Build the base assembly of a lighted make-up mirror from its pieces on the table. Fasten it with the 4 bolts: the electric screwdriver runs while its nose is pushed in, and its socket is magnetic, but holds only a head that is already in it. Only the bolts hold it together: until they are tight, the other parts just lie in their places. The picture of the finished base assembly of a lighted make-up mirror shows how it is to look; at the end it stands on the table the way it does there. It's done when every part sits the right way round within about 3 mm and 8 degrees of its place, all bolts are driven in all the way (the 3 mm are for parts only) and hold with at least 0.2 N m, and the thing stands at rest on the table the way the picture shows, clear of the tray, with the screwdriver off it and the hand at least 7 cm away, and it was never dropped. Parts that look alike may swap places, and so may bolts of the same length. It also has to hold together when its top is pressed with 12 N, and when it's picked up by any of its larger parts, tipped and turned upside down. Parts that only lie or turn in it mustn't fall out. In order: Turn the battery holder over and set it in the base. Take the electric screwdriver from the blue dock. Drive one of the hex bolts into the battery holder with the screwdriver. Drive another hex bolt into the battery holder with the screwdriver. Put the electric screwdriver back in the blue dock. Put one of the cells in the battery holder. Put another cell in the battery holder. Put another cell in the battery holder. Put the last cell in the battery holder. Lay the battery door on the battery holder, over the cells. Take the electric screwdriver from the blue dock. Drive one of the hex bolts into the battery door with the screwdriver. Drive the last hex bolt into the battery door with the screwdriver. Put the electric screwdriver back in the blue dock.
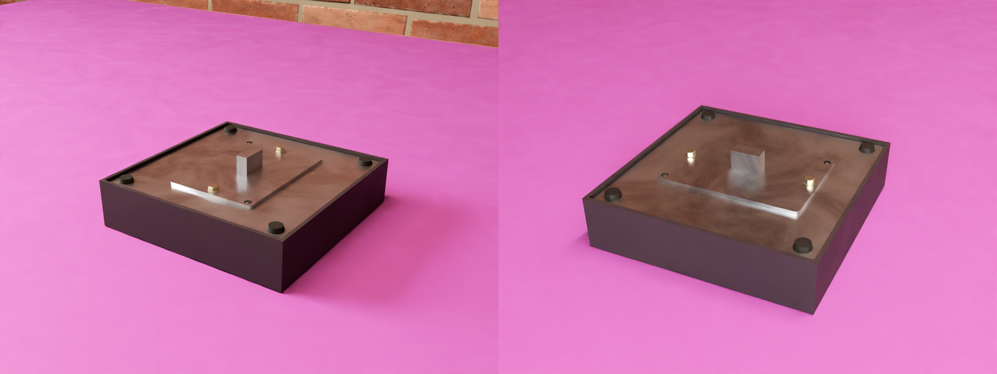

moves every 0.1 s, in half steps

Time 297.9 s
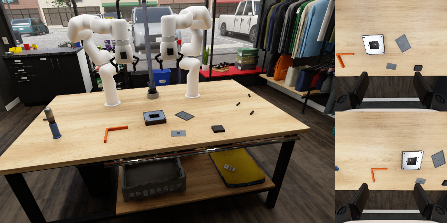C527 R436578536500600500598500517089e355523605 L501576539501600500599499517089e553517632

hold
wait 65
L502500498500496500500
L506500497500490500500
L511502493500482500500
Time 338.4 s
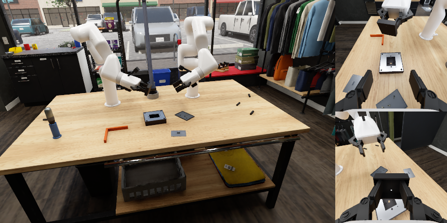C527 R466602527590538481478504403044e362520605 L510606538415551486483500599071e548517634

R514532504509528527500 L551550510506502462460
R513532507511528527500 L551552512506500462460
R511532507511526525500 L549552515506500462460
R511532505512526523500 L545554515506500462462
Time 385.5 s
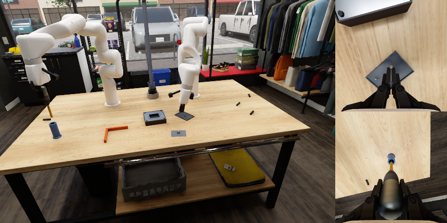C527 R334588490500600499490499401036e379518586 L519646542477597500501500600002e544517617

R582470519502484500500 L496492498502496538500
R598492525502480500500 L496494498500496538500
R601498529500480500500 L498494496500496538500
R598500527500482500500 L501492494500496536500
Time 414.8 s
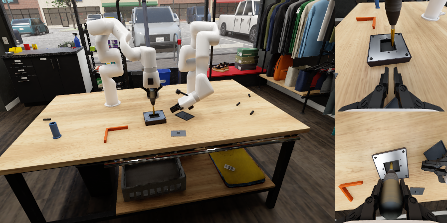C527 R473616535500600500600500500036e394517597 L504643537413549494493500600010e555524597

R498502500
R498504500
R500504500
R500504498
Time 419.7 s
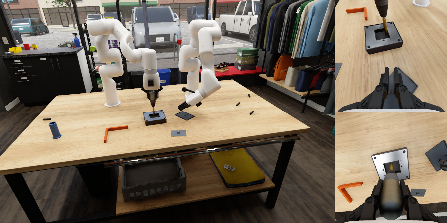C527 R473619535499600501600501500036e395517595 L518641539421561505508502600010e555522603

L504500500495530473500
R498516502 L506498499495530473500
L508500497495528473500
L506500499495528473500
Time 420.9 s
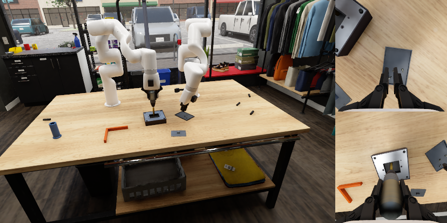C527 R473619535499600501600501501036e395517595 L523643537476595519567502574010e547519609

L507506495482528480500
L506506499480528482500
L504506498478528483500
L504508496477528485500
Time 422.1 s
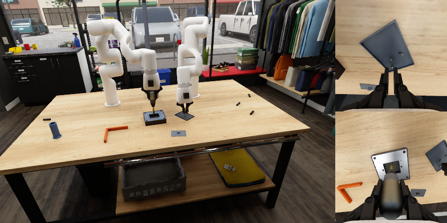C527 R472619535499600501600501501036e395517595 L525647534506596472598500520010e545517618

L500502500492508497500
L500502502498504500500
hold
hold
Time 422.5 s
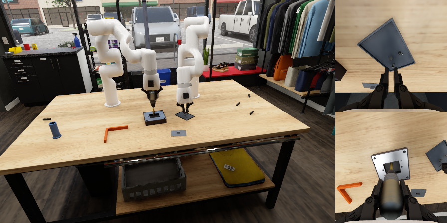C527 R472620535499600501600501501036e395517595 L525647534506595469599500516010e545517617

hold
hold
hold
hold
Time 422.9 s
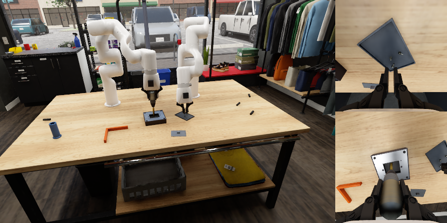C527 R472620535499600500600501501036e395517595 L525647534506595469599500516010e545517617

hold
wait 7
R498506502
R500494502
R498478502
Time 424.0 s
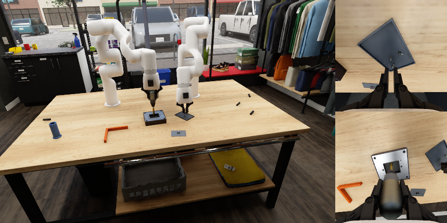C527 R472619535500600500600500501036e394517596 L525647534506595469599500516010e545517617

R498466504
R498450502
R500448500
R500454498
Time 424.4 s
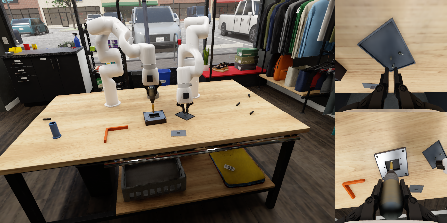C527 R472611535500600500600500500036e393517600 L525647534506595469599500516010e545517617

R500460500
R500474502
R500486500
hold
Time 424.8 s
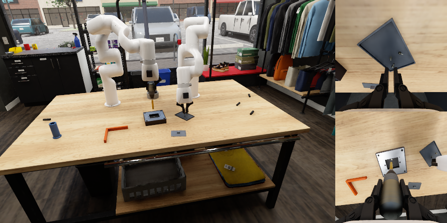C527 R472605536500600500600500500036e392517602 L525647534506595469599500516010e545517617

hold
hold
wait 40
L500502500
L500506500
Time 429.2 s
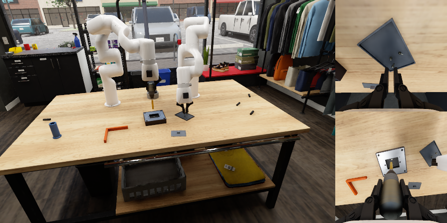C527 R472605535500600500600500500036e392517602 L525647534506595469599500516010e545517617

L500508500
L500510502500498500500
L500512500
L500510500
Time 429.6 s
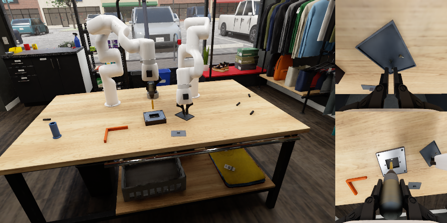C527 R472605535500600500600500500036e392517602 L525649535506595469598499517010e546518614

L500510500
L500510500500498500500
L500510500
L500510500
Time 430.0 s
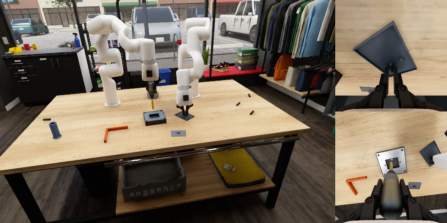C527 R472605535500600500600500500036e392517602 L525651535506595469598500518010e547519611

L500510500
L498510500
L498510500
hold
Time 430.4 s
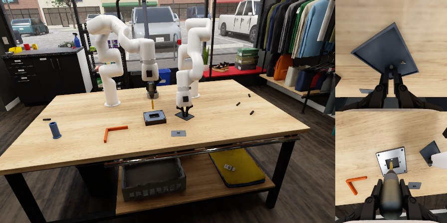C527 R472605535500600500600500500036e392517602 L525653535506595469598500518010e547519609

L500500500
hold
hold
hold
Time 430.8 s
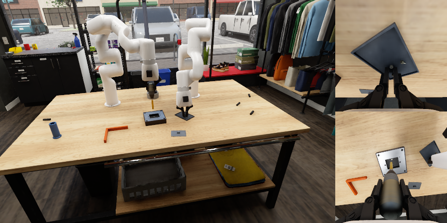C527 R472605535500600500600500500036e392517602 L525653535506595469598499518010e547519609

hold
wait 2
L502500500500500500490
L502502500
L502504500
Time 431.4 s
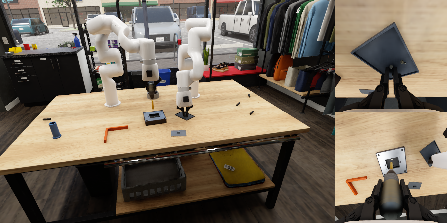C527 R472605535500600500600500500036e392517602 L525653535506595469598500518005e547519609

hold
hold
hold
hold
hold
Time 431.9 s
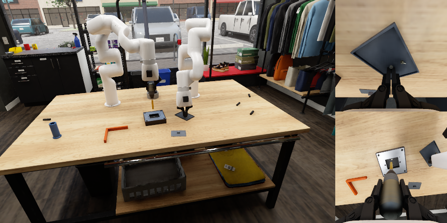C527 R472605535500600500600500500036e392517602 L525653534506595469598500518002e547519608

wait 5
L502500500
L502492498
L502482498
L500478498
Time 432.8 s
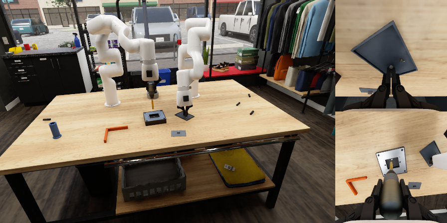C527 R472605535500600500600500500036e392517602 L526651534506595469598500518002e547519611

L500482502
hold
hold
hold
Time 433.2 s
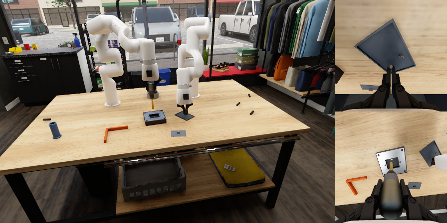C527 R472605535500600500600500500036e392517601 L526649534506595469598499518002e546518614

hold
hold
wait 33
L500500500504496500500
L500500500508492503500
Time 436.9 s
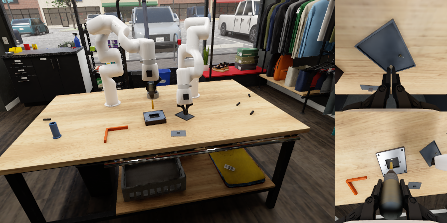C527 R472605535500600500600500500036e392517602 L526649534506595470598499519002e546518614

R506496499500504500500 L498498502511484505500
R514492500500510500500 L498496504517478508500
R528482501500516500500 L498494504521474510500
R542476501500524500500 L497494506523472511500
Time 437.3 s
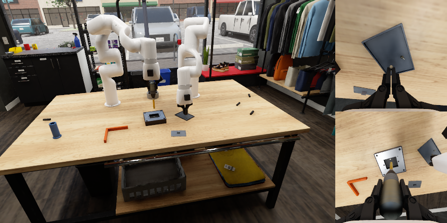C527 R475603535500600500600500493036e393517600 L525648535504599483594502534002e545518615

R550474499500530500500 L495494506525472511500
R551480497500532500500 L496494504525472511500
R559484498500532500500 L498494504525472511500
R561492499500532500500 L498492504523472513500
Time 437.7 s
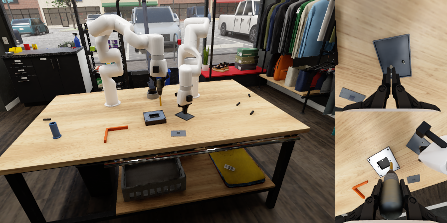C527 R486599535500600500595500470036e397518591 L524647536497600501584502554002e545518612

R559500498498530500500 L498494504523472515500
R549506497498526500500 L498494502520474516500
R538506498500522500500 L498494502518472518500
R528502497500516498500 L498494504518472520500
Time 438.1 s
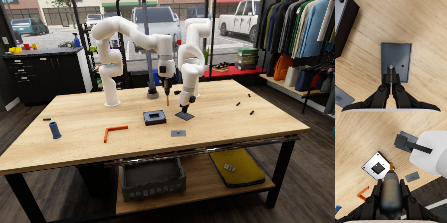C527 R497600535500600500587500451036e403521583 L524646537483598514571502571002e547519609

R514498498498508498500 L496496504518472522500
L496496502516472522500
R502498500500500500500 L496494502516472520500
L496494502516472522500
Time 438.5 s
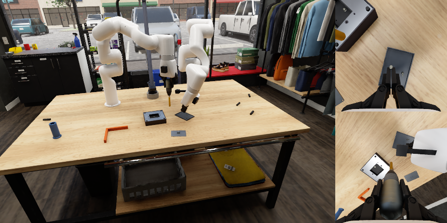C527 R499600534500600499585499448036e404521582 L522644538465591521554502584002e550520606

L496496502514472524500
L496496504512472523500
L496496504510472523500
L496496504507472525500
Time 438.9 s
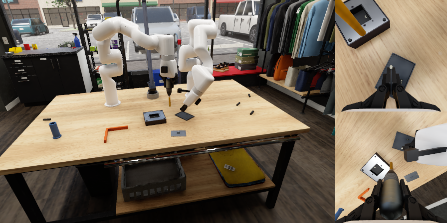C527 R499600534500600499585499448036e404522582 L521643538445582519535501594002e552521604

L496496504505472527500
L494494501505472527500
L494496503505472527500
L494494501503472526500
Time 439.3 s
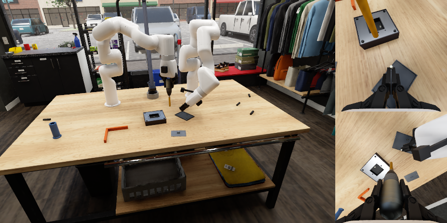C527 R499600534500600499585499448036e404522582 L520642539428569508514502599002e555521604

L491496505503474525500
L488496501504480521500
L480500498504484517500
L472502495501486512500
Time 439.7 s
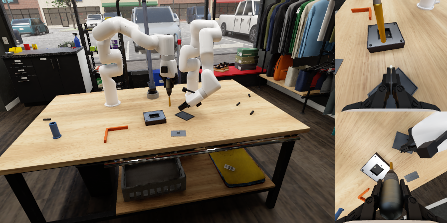C527 R499600534500600499585499448036e404522582 L517642539417556497497500600002e557522602

L458504495501492508500
L451506493
L451506491
L458506493500498500500
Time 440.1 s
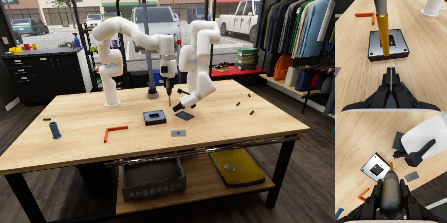C527 R499600534500600499585499448036e404522582 L507643537415553495494499600002e556523600

L476504495
L490500499
L500500500
hold
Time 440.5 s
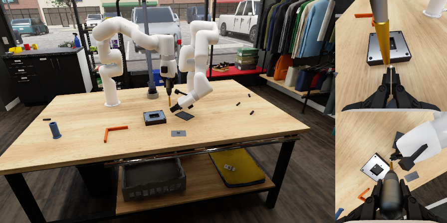C527 R499600534500600499585499448036e404522582 L504643537415553494492500600002e555523599

hold
hold
hold
L500500500
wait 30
R500498502
R500500504
R501502506
R501506506
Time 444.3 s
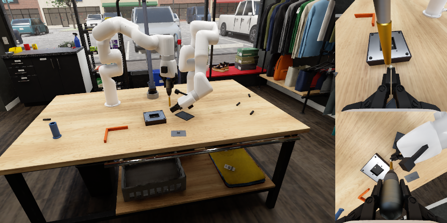C527 R499601535500600499585499448036e404521582 L504643537415553494492500600002e555523599

R501508506
R500508504
R500508504
R502508502 L500498500
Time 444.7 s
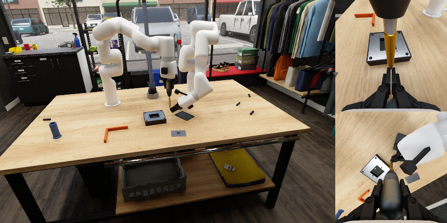C527 R499603536500600499585499448036e404521582 L504643537415553494492500600002e555523599

R502508500
R500508500
R498508500
R498508498 L500500500
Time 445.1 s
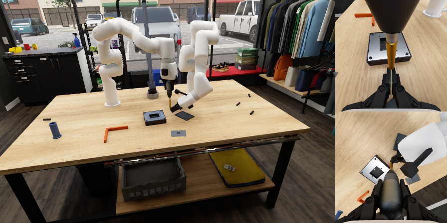C527 R500604536500600499585499448036e404522582 L504643537415553494492499600002e555523599

R500498500 L500498500
R500496500
hold
hold
hold
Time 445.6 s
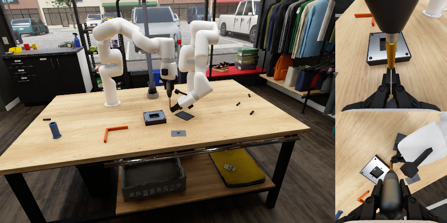C527 R500604536500600499585499448036e405522582 L504643537415553494492500600002e555523599

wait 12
R500500498
R500500498500496500500
R502500498500488500500
R502498498500484500500
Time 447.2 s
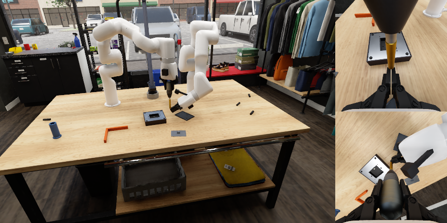C527 R500604536500600500588500453036e405522581 L504643537415553494492500600002e555523599

R502498500500482500500
R500500502498482498500
R500500502498482498500
R500500500500482500500
